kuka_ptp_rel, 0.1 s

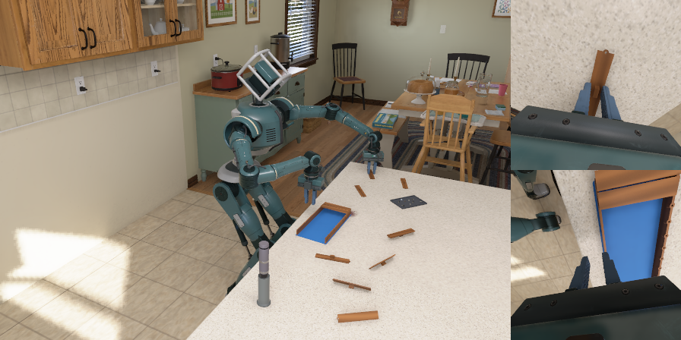R joints 64 53 -67 113 -104 97 -34, 418 -230 85, 0 0 -100, 100 0 0, 24. L joints 86 51 -107 66 -84 71 -52, 539 403 18, 0 0 -100, -92 -40 0, 19. Torso joints 328. Base. Camera 1048 -1898 985, -44 81 -39, 88 48 0

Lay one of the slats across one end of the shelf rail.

L: GRIP(0.0)
